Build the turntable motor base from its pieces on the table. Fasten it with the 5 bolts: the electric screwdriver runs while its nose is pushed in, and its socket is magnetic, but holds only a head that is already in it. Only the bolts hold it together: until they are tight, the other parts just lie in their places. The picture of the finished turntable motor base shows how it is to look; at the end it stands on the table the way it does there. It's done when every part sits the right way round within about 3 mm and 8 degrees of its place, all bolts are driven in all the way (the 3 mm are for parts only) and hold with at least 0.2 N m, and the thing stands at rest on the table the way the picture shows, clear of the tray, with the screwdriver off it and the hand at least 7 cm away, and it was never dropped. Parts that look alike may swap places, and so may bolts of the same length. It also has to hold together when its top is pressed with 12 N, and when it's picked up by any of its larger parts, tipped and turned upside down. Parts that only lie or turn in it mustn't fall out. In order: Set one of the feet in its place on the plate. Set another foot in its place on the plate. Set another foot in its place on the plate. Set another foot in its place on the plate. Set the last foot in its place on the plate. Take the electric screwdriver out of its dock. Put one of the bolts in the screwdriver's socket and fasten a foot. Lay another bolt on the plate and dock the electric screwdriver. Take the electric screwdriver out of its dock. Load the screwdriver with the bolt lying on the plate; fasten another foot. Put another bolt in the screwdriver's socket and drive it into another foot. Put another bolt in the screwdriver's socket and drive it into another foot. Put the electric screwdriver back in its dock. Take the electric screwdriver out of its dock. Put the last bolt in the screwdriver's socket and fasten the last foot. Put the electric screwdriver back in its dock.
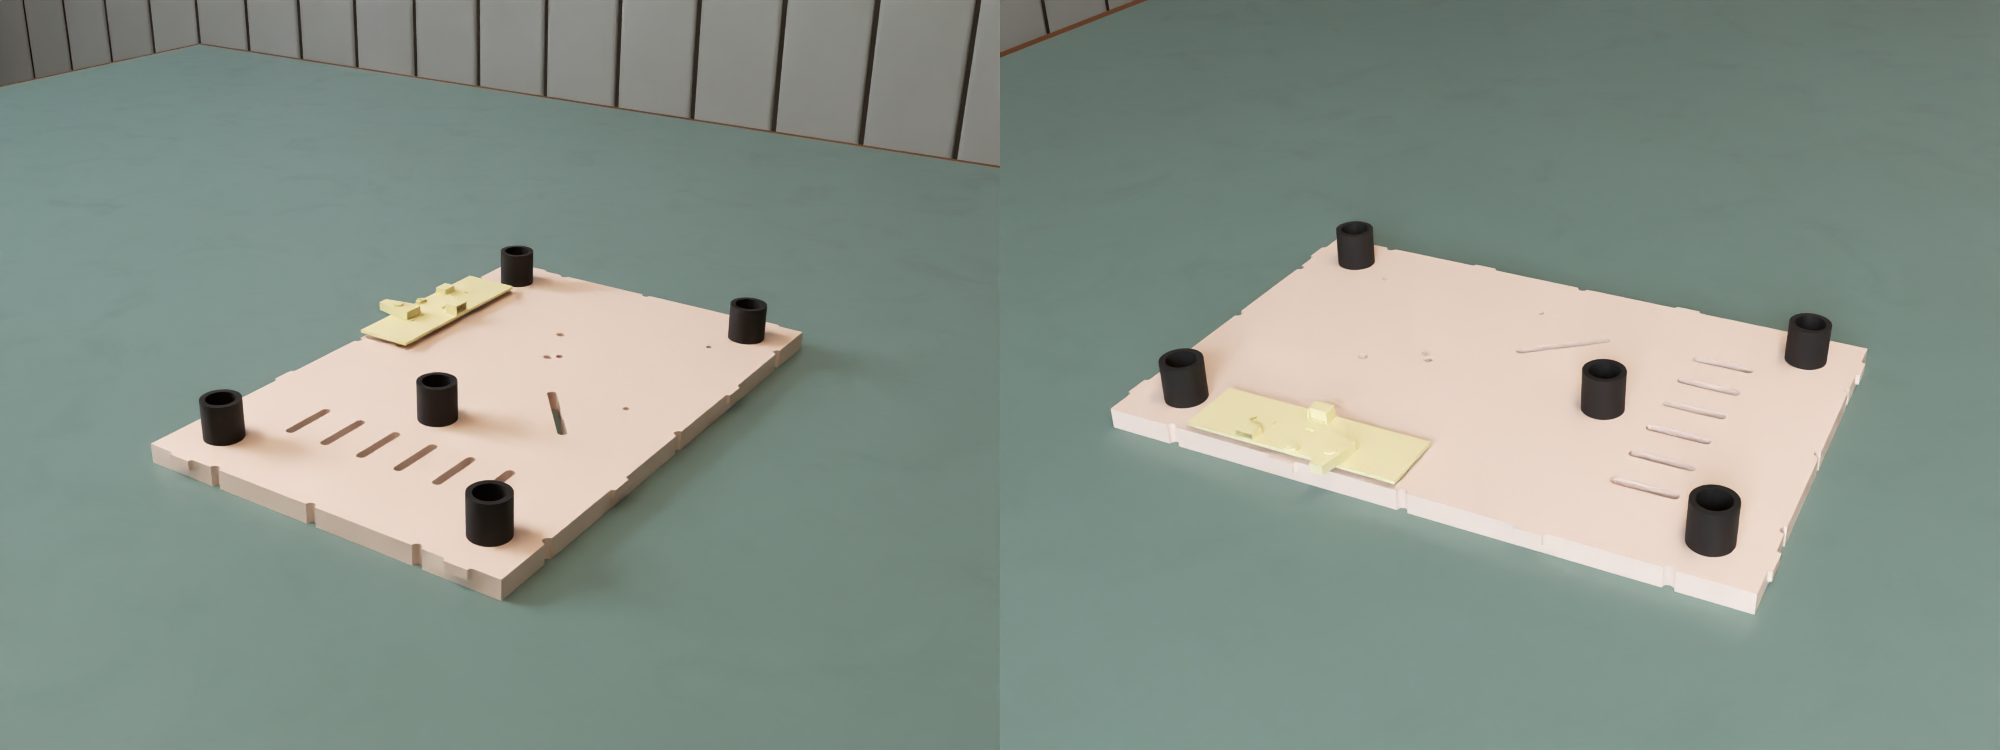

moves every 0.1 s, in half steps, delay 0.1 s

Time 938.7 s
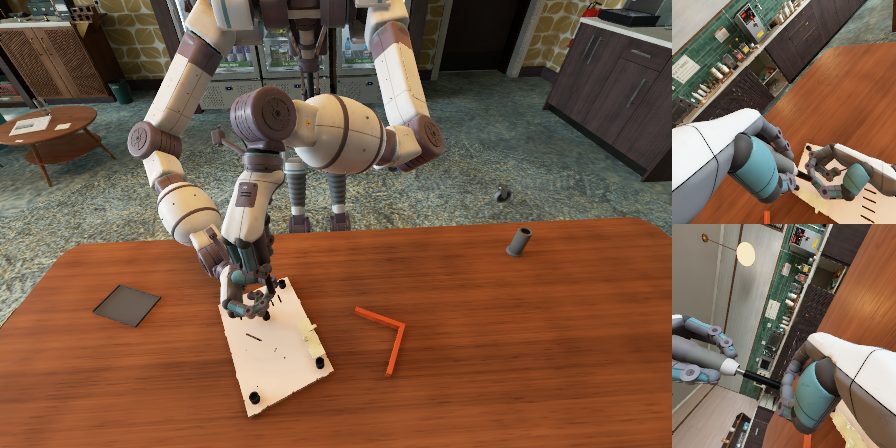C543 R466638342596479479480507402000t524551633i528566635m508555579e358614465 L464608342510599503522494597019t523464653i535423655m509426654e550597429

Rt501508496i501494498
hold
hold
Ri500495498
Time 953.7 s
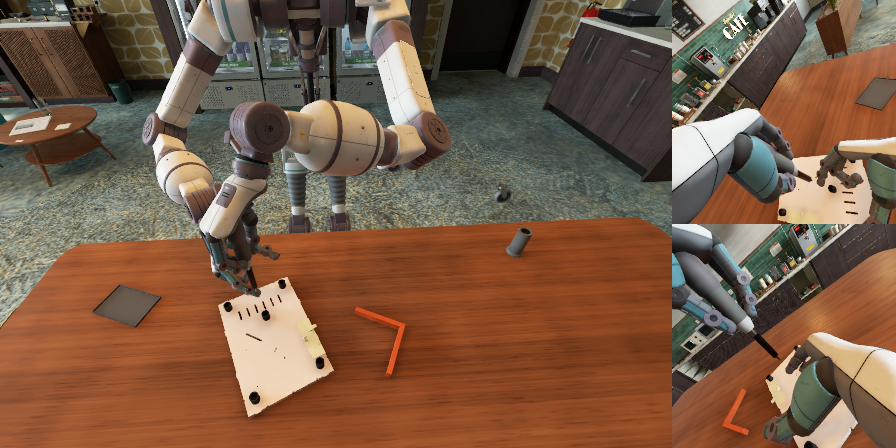C543 R453650367588543479471513405059t524504654i521612655m508554593e348621499 L451615351511599498561494579018t523464653i535423655m509426654e554596429

R502516542513502536500 L461532526502540500500
R502516544511502537500 L461532526500538500500
R502516542511500537500 L459532526500538502500
R504518542513500536500 L461534524500538502500
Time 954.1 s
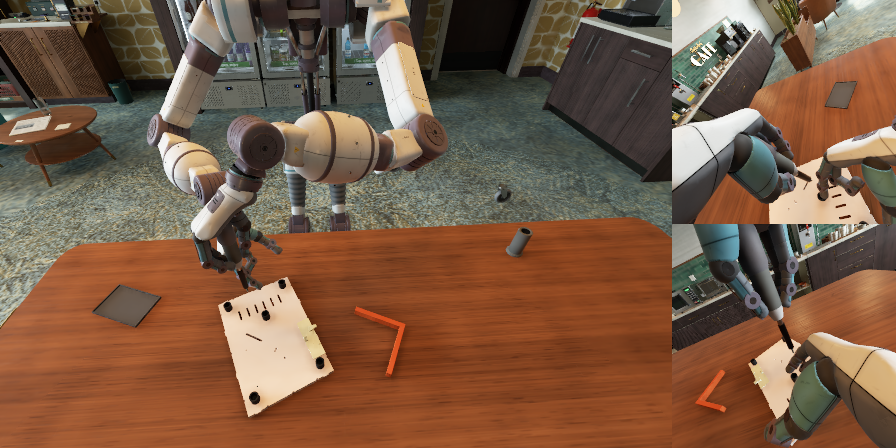C543 R452654376574565482466513407060t521503653i521613654m508554593e350623501 L444622356511599495580494560018t523464653i535423655m509426654e552597430

R506526540513500534500e509502478 L463532522500536502500e488500498
R505536538511500533500 L465534521500536500500
R506548527508500525500 L472540518502528502500
R504556514 L483550511502516502500t505467488
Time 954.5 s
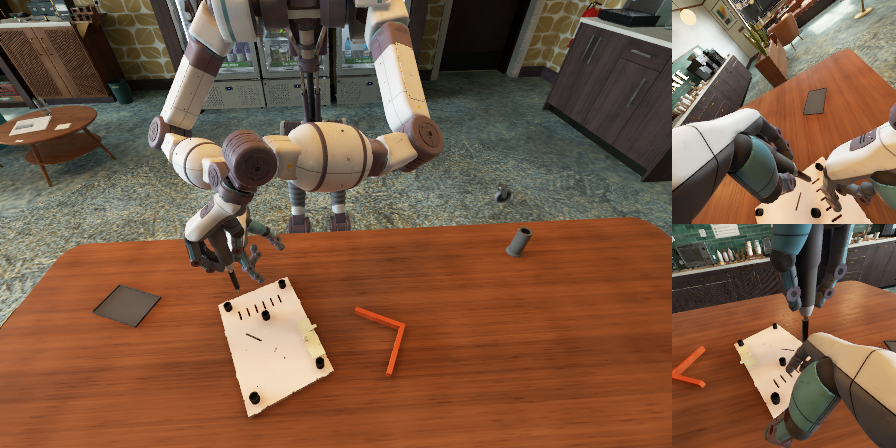C543 R452661385554583488462512408060t521503653i521613654m508554593e353625499 L435630361509599492594494534018t523464653i535423655m509426654e548598430

R503550504 L495548505
R500534500 L498534502500502500500
R500516498 L500516500t506467488
R500508500
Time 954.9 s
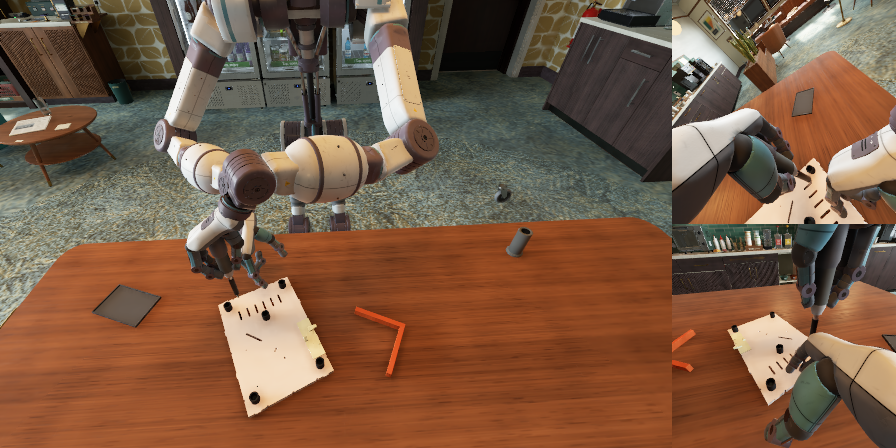C543 R453669386551585490461512409060t521503653i521613654m508554593e355626500 L434638362508599493595494530018t522464653i535424654m509426654e548601431

hold
hold
hold
hold
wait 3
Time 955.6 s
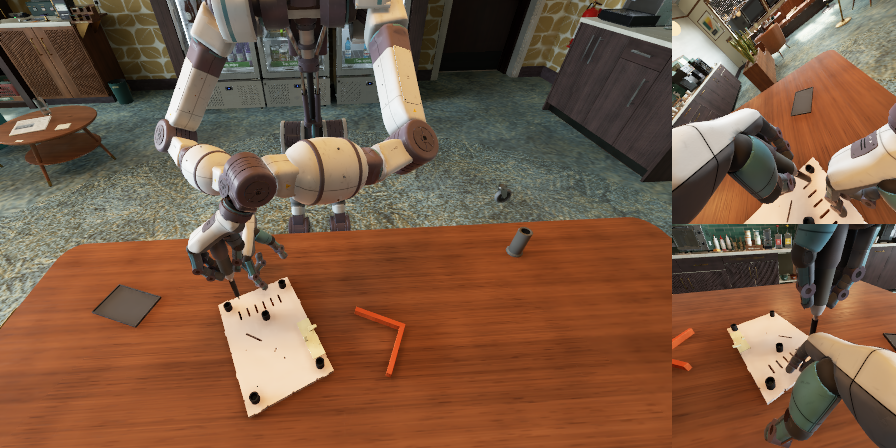C543 R452670386551585490461512409060t521503653i521613654m508554593e355627501 L434639362508599493595494530018t522464653i535423654m509426654e548602432

hold
hold
hold
hold
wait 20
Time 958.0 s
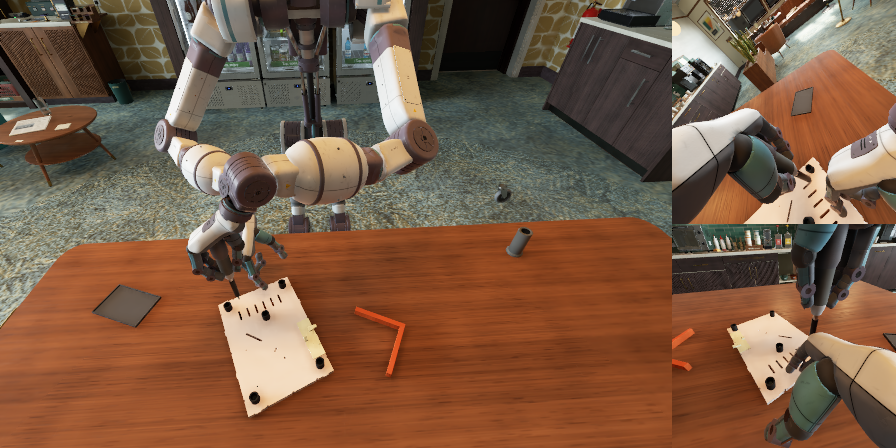C543 R452670386551585490461512409060t521503653i521613654m508554593e355627500 L434639362508599493595494530018t522464653i535424654m509426654e548602432

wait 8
L496498501
L492500497
L489502496
L489502496502498502500
L487502496
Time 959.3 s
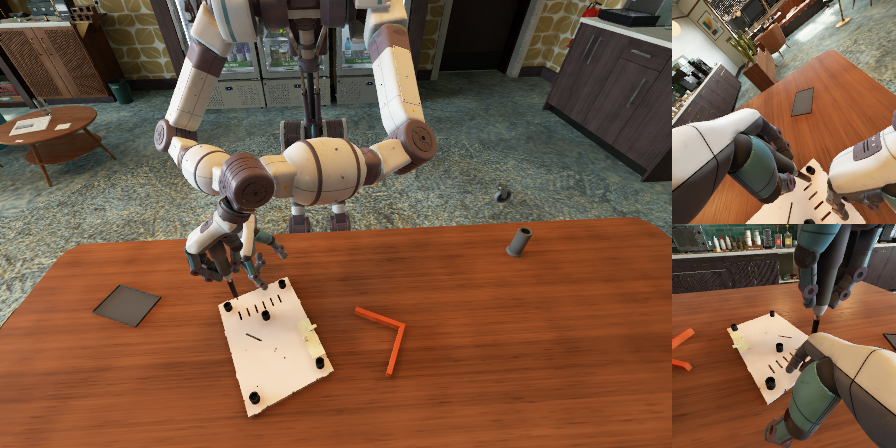C543 R452670386551585490461512409060t521503653i521613654m508554593e355627500 L432640361508599493595494530018t522464653i535424654m509426654e546601431

L487500496
L487500496
L490500497
L490502497
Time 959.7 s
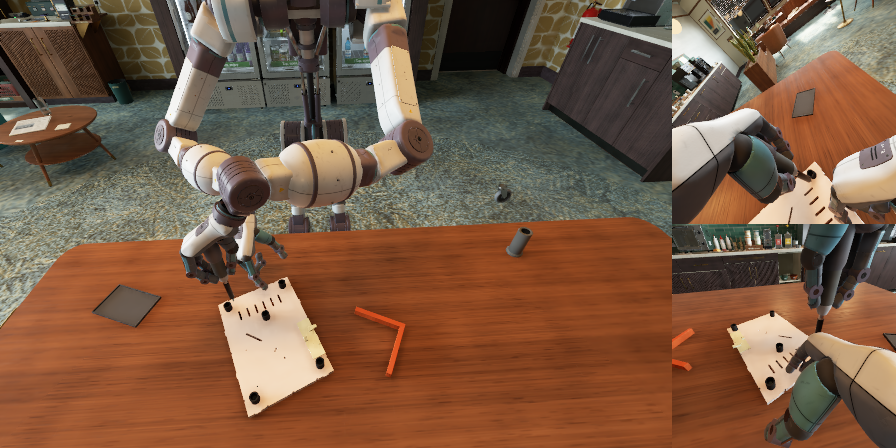C543 R452670386551585490461512409060t521503653i521613654m508554593e355627500 L430641360508600494595495531018t522464653i535424654m509426654e543601431

L490502497
L490502497
L490502497
L488502498
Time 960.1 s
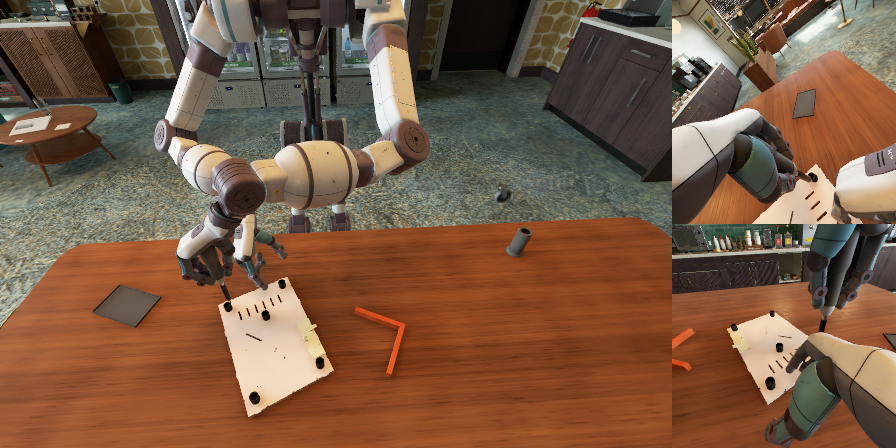C543 R453670386551585490461512409060t521503653i521613654m508554593e355627500 L428641360508600494595495531018t522464653i535424654m509426654e541601431

L488502498
L490504497t507467488
L496506499
L498510500
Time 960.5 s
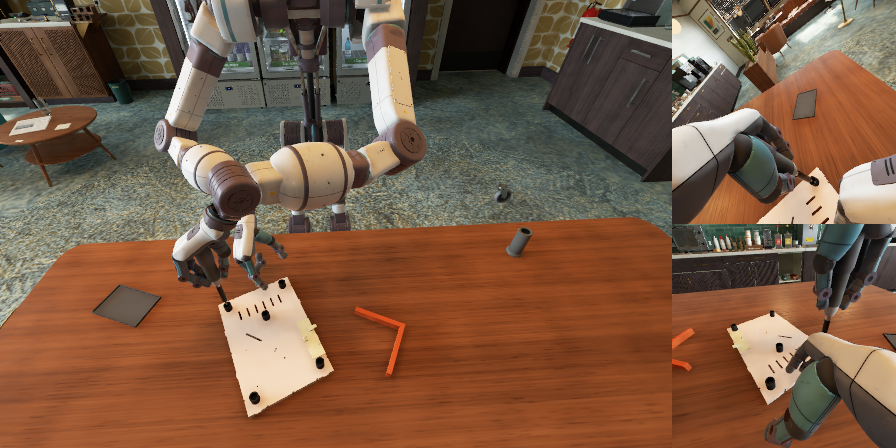C543 R452670386551585490461512409060t521503653i521613654m508554593e355627501 L425642359508600494595495531018t522464653i535423654m509426654e539601430

L500510500
L500510500
L500508500
L500508502
